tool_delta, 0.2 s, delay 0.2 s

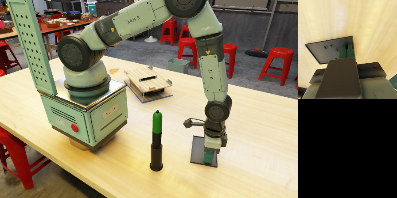R 211 560 512, 0 100 0, -25 0 -97, 6. Camera 579, 0 51 86, 100 1 0

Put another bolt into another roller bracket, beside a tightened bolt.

R499498493500500480494
